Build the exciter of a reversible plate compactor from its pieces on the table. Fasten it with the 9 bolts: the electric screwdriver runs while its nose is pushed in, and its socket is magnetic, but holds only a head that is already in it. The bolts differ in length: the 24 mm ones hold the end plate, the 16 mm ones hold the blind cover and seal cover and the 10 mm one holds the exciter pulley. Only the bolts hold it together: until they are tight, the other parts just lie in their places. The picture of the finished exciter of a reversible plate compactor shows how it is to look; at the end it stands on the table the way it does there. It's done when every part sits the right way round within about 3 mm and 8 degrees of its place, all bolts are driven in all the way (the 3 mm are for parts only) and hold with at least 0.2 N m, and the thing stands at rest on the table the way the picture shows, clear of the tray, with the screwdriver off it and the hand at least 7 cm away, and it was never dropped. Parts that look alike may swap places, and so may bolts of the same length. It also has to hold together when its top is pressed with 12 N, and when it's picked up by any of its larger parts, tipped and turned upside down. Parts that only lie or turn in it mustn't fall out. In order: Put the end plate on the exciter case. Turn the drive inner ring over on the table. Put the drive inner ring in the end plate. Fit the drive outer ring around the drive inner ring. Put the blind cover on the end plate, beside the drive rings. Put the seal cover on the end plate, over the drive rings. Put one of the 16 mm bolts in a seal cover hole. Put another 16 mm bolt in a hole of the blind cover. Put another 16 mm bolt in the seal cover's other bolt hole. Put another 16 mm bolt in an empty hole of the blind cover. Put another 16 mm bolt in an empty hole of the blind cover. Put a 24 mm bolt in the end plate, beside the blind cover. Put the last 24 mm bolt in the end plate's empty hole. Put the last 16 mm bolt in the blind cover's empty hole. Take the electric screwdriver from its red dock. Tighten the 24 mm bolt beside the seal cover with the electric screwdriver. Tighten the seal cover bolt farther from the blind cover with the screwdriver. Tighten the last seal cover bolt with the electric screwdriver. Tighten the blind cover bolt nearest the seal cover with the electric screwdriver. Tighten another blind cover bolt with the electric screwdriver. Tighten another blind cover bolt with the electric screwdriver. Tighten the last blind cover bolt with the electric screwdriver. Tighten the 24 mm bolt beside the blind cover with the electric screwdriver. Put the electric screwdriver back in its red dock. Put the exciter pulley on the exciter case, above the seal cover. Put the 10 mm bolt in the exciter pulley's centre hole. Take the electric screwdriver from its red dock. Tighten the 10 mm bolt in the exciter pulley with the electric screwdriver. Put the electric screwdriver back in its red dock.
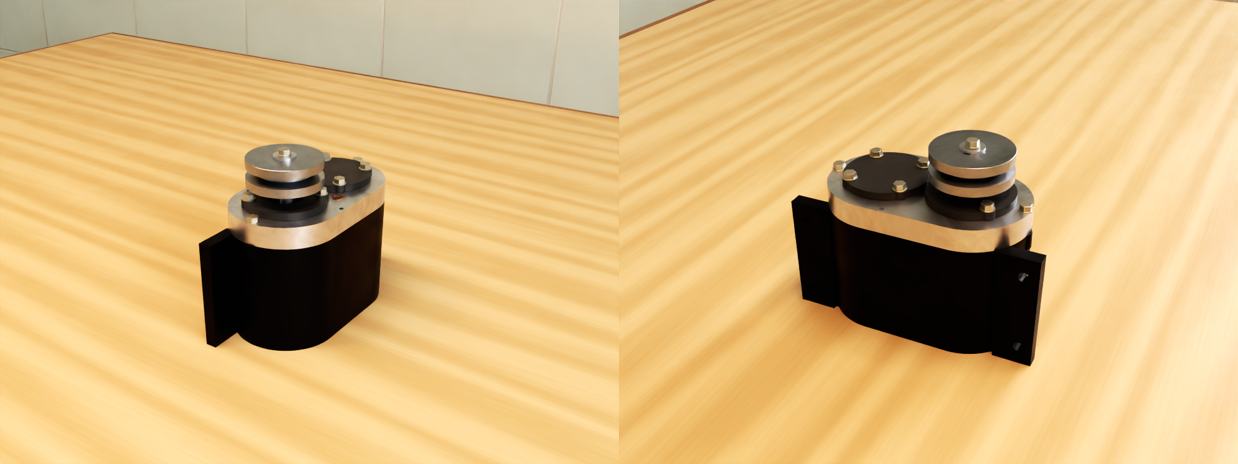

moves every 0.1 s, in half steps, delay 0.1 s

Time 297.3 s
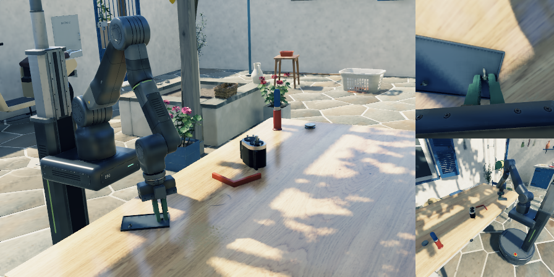C517 R454668597508600499593493536012e436528638

hold
hold
hold
R501498502500500500488
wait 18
R498494501
R498480501
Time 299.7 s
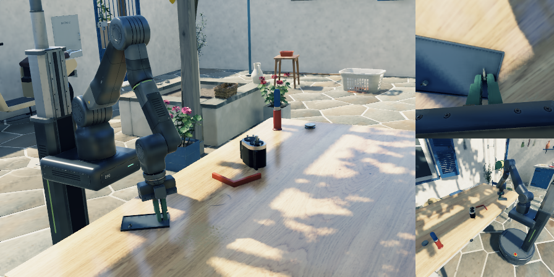C517 R454668597508600499593493536008e436528639

R499466504502502499500
R503454510504508499500
R507452519508520498500
R514458536513536496500
R522468550520550497500
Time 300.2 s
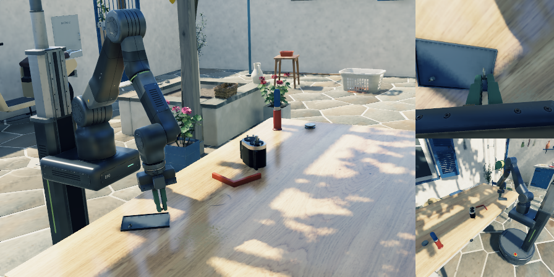C517 R455659598509600502595491529008e432522643

R525478560524558497500
R526484565527560499500
R527484569527562499500
R528482571527562501500
R528484573530562504500
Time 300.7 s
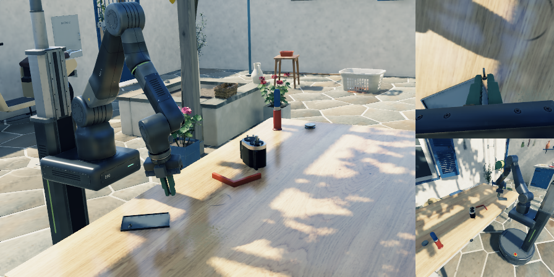C517 R462653614516597516596489474008e431517650

R528484573533560506500
R531482574533558507500
R531482574533558507500
R531484576534558509500
R532484578536556511500
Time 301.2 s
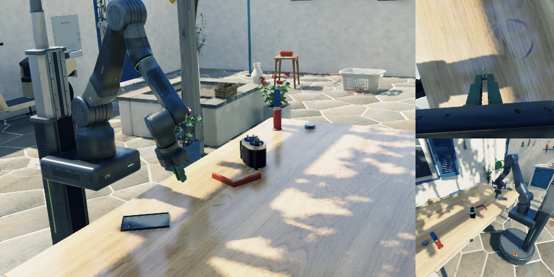C517 R470649634524591532567509426008e432514655

R534482580539556512500
R536482579539554514500
R537480581540552516500
R539480581540550518500
R541480582543550519500
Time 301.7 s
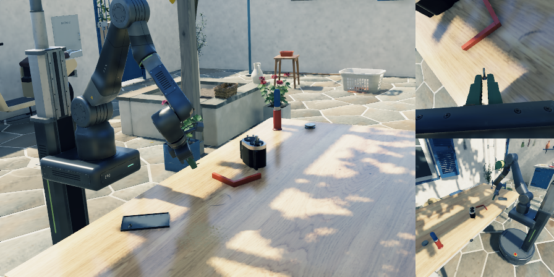C517 R480645655534581547519544412008e434513661

R541482582543548521500
R541482580543546521500
R541482580545544521500
R542482578546544523500
R544482575546542525500
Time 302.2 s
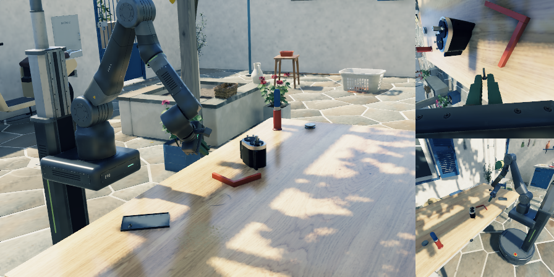C517 R492640677543567560472573438008e439513666

R544482575549538526500
R545482573549536526500
R546482570549536528500
R546482570549534528500
R544482569549532528500
